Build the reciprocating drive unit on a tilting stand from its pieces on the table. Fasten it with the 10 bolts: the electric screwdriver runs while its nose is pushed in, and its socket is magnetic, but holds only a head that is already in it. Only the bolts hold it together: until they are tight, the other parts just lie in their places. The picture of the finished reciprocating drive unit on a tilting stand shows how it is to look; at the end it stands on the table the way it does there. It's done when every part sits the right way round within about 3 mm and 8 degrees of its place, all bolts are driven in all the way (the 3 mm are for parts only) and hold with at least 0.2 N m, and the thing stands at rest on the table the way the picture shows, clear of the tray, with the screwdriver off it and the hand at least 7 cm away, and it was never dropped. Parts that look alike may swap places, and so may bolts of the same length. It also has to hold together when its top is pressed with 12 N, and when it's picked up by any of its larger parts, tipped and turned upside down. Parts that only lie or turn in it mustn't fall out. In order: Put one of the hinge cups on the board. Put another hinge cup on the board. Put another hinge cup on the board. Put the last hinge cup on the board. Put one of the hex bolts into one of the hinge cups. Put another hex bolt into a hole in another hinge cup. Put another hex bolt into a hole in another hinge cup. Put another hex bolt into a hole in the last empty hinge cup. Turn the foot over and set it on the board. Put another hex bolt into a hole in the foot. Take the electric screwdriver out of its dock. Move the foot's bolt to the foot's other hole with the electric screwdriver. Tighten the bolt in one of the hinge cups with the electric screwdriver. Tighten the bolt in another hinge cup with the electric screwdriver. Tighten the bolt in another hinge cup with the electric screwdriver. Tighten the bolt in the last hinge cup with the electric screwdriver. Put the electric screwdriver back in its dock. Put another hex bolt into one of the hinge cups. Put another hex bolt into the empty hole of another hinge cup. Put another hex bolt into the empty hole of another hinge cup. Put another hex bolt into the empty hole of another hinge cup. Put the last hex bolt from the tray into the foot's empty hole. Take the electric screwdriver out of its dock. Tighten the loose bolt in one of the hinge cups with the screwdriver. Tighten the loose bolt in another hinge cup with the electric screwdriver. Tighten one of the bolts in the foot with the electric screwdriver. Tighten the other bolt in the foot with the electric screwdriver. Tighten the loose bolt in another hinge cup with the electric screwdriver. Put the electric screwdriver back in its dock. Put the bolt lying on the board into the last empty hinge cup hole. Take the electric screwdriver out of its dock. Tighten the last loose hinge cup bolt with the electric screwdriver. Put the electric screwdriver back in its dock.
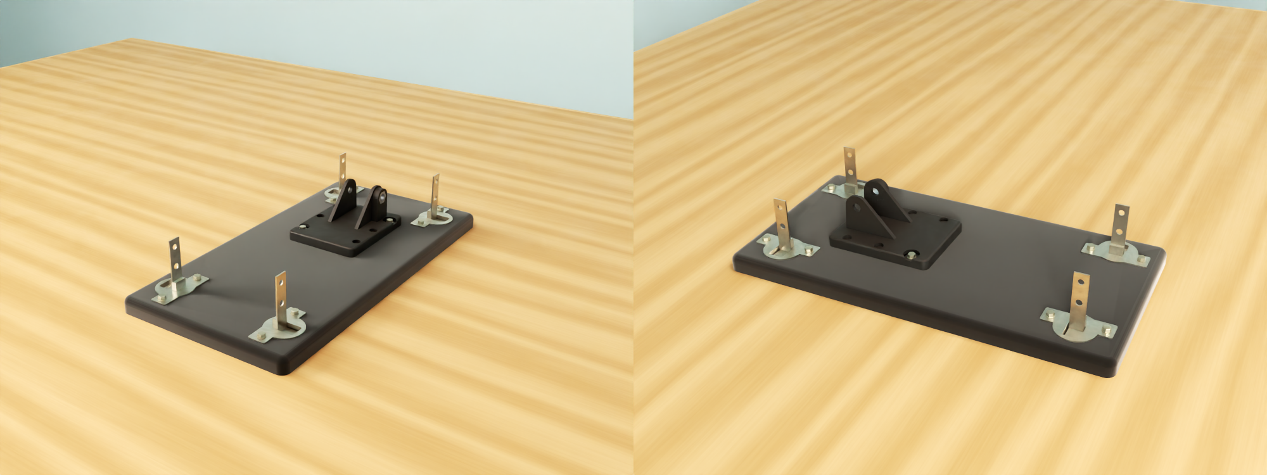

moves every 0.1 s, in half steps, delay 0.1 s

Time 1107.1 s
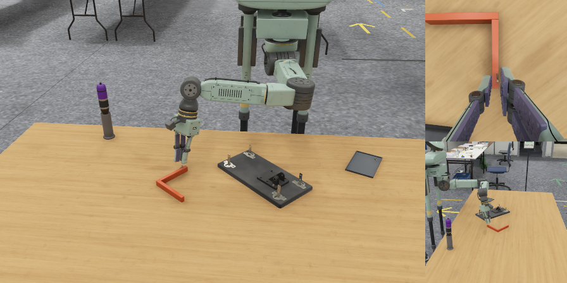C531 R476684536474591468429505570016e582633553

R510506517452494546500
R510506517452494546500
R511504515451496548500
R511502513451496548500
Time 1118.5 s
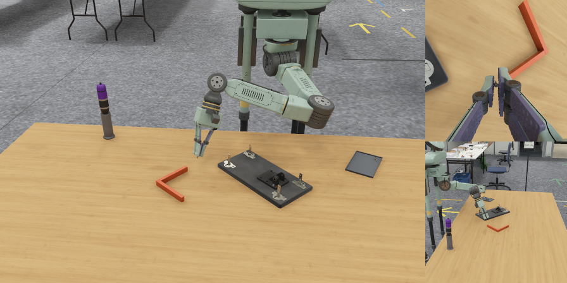C531 R491680541477591464415464462005e590653556

R514496503530440503500e488448489
R514496503526440502500e491434487
R514496503525438500500e492436492
R513496505525436498500e485452494
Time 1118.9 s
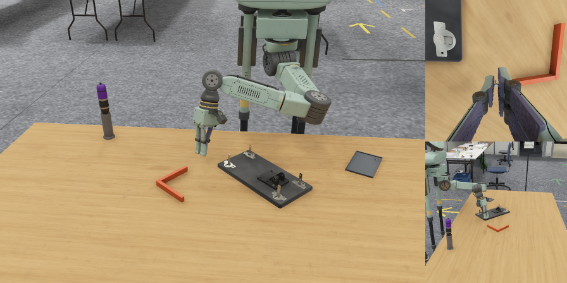C531 R493680542489596475441474424005e588642554

R511490505523436497500e484446496
R513498505520436495500e486442497
R514496503518434494500e486444497
R515498506516436494500e488462499
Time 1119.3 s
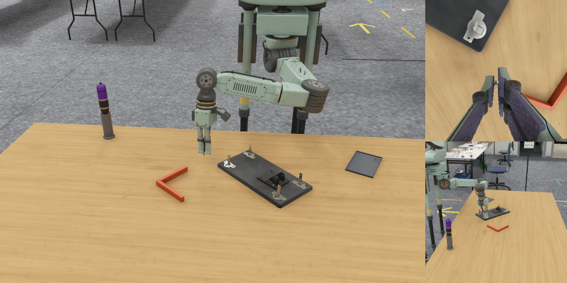C531 R496679543501599488481488403005e585631553

R515496506512436493500e491458502
R515494506507436496500e495462505
R513492505502434499500
R514496503500436500500
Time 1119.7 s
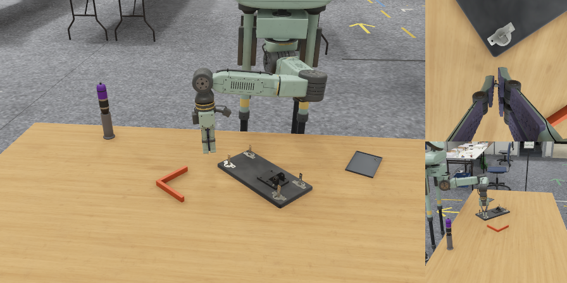C531 R499678544508600496526494404005e584625554

R512498501498436501500e510490502
R512498503495438503500
R514494503493438502500
R514496503496438501500
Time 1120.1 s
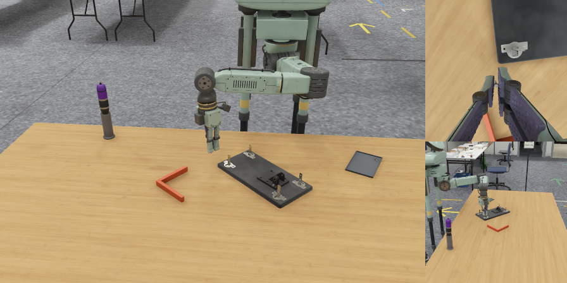C531 R501677544508600497561492421005e587623555

R512496501496436501500e512490503
R512496503495436503500
R514496503495436503500
R514496501495438503500e513490505
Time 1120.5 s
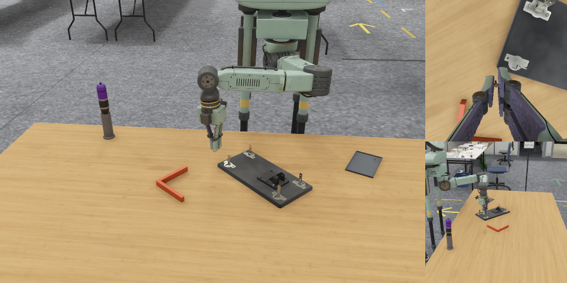C531 R504676545508600497589491456005e589621555

R513496499496438501500
R512494501496436501500
R512496503496438501500
R512498503493436502500e513484505
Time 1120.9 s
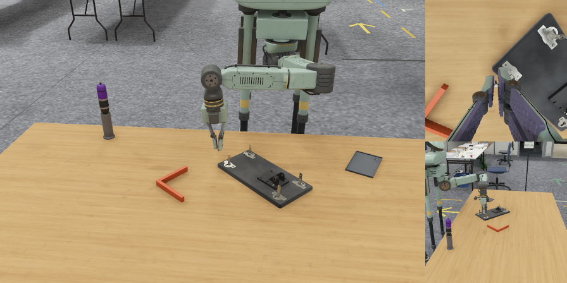C531 R507676545508600497600492500005e591619556

R514498503493436502500
R514496503495438503500
R513496505497438503500
R511498505496438501500e513486507
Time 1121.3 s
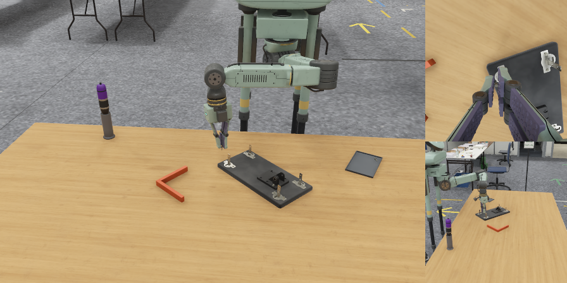C531 R510675546508600497587495548005e595617557

R512500503496442501500
R510512502496456501500
R508528502498468501500
R503540503500484500500
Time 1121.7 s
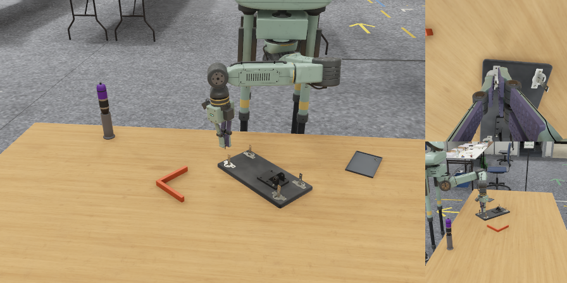C531 R512677547508600497567497574005e596616558

R500540502500494500500
R500532502e500510498
R498520500
hold
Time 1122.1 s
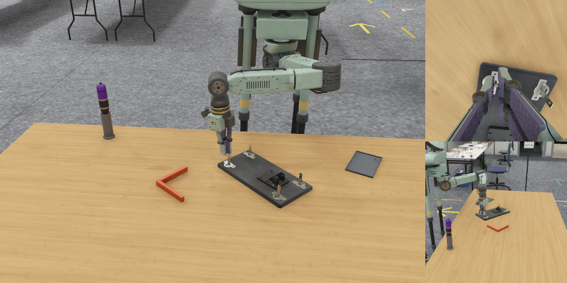C531 R512684547508600497565497576005e596619557

R500502500
hold
R500500500
hold
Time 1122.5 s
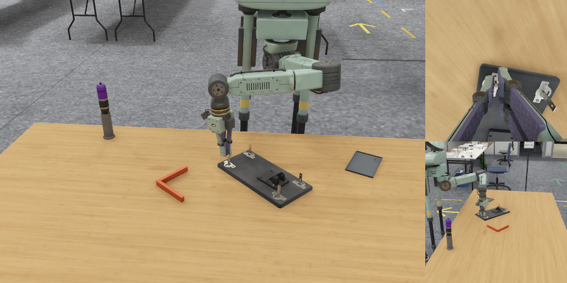C531 R511684547508600497565497576005e596619557

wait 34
R500502498
R502506499
R502510499
R502512499
R502512499
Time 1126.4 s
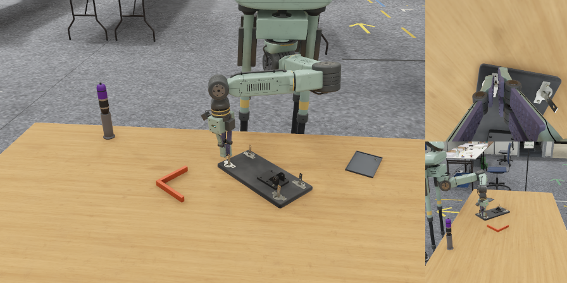C531 R512686546508600497565497576005e596620557

R502512499
R500510498
hold
R498504500
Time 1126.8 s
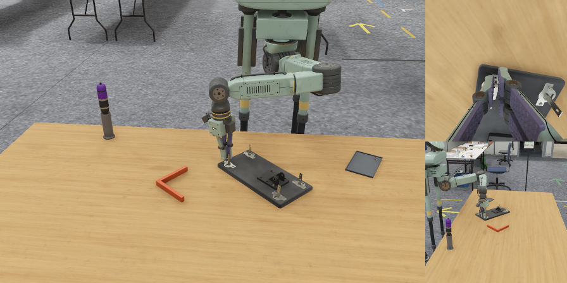C531 R512688546508600497565497576005e597621557

R500504500
R500504500
hold
R498502500
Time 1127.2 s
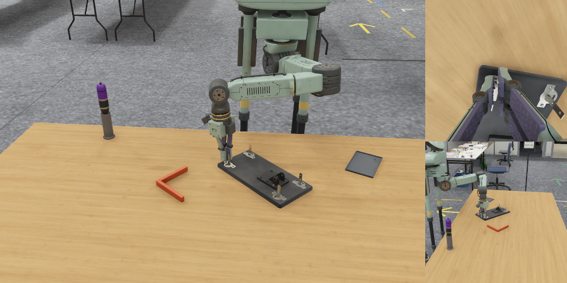C531 R512689546508600497565497576005e597622557

R498504500
hold
R500500500
hold
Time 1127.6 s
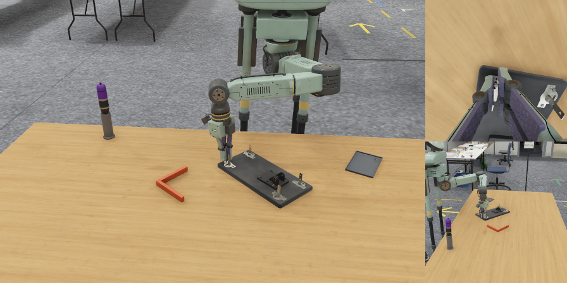C531 R512689546508600497565497576005e596622557

hold
hold
hold
hold
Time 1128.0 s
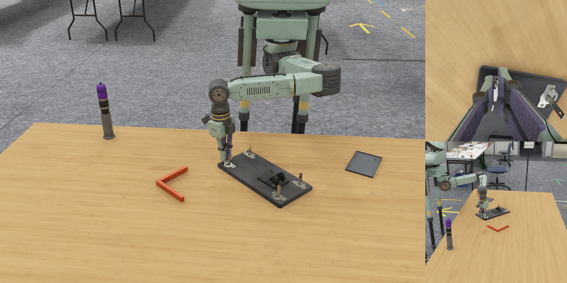C531 R512689546508600497565497576005e596622557

hold
R500502500
R500504500
hold
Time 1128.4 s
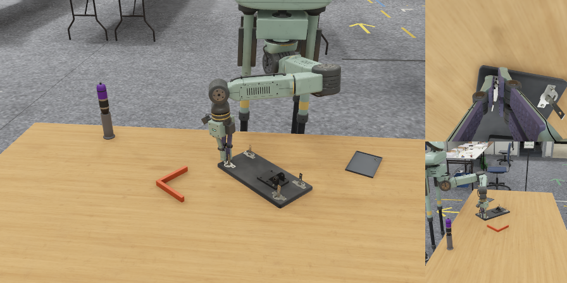C531 R512689546508600497565497576005e596622557

hold
hold
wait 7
R498504501
hold
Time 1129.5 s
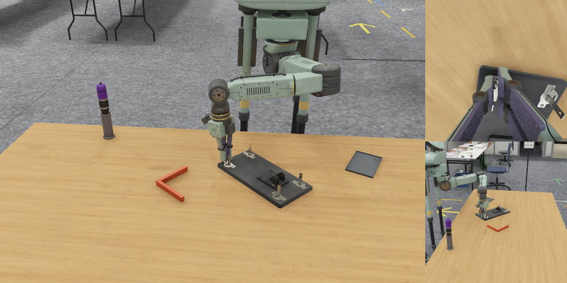C531 R512689546508600497565497576005e596622557

R497504503
hold
hold
R498504501
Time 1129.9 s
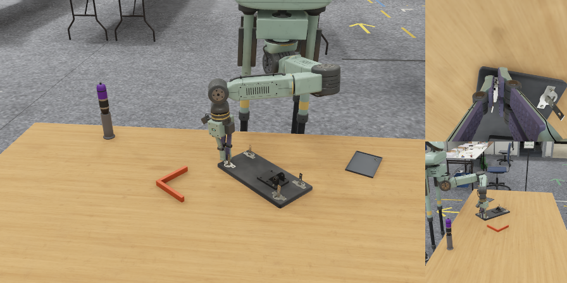C531 R512689546508600497565497576005e596622557

hold
R500504502
hold
R502504500
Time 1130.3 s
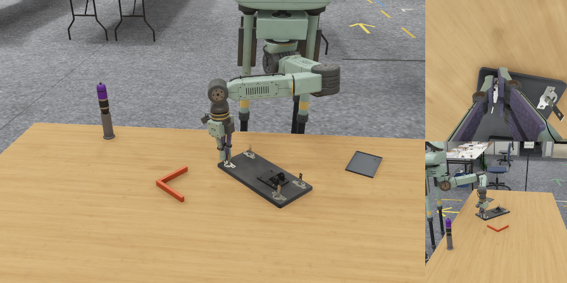C531 R511689547508600497565497576005e596622557

hold
hold
R499498498
hold
R498500500
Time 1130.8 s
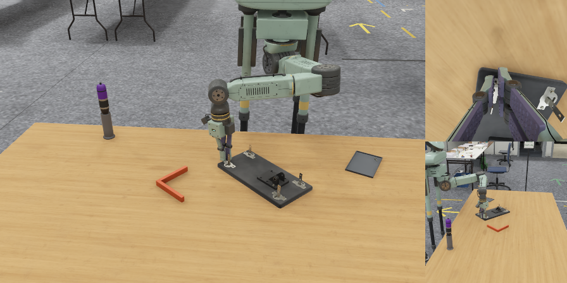C531 R511689546508600497565497576005e596622557

R498500500
R500500500
hold
hold
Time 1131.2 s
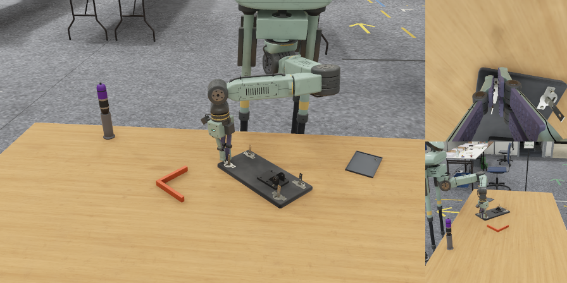C531 R511689546508600497565497576005e596622557

hold
hold
hold
hold
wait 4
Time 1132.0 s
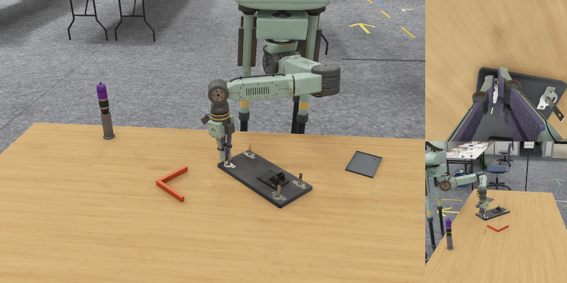C531 R511689546508600497565497576005e596622557

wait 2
R500502500
R502504500
R502504500
R502504500
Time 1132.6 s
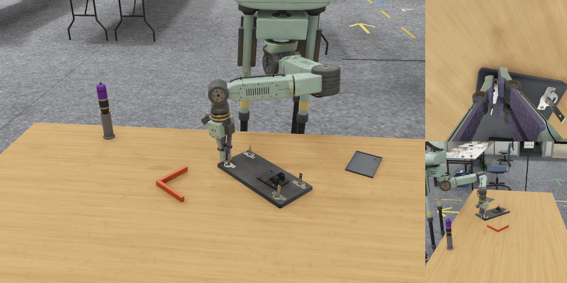C531 R512689547508600497565497576005e596622557

R500504498
R500504498500500500500
R500504500
R500504500
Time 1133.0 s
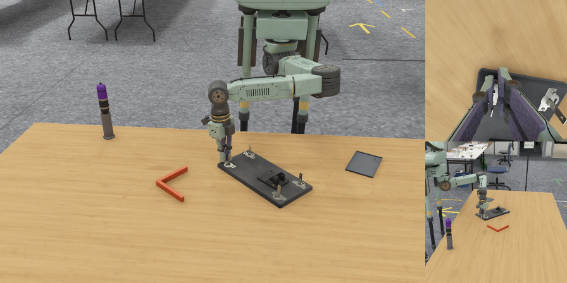C531 R512690547508600497565497576005e596623557

R500504500
hold
hold
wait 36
R500502498500500500514
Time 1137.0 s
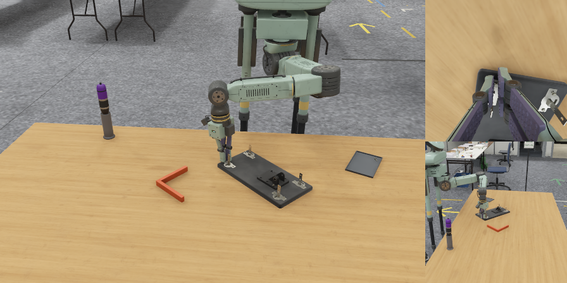C531 R511690547508600497565497576005e596623557

R500502500500500500504
hold
R500500500
R500494500
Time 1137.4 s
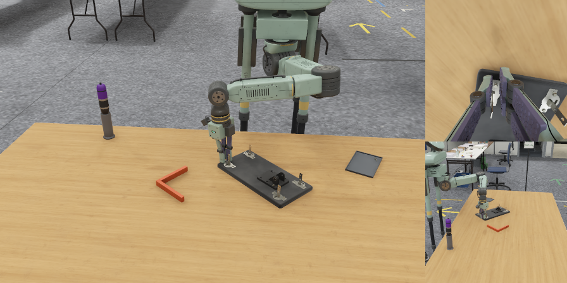C531 R512690546508600497565497576010e596623557

R500482500
R500466500
R498446500
R498432501e499462506
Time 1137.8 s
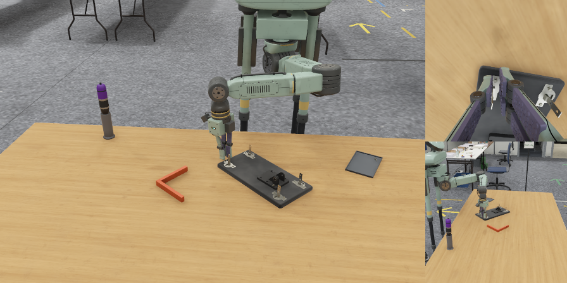C531 R511682546508600497565497576010e596620557

R508436502500510500500
R525450500502522500500
R551474500504538499500
R572490501504554499500
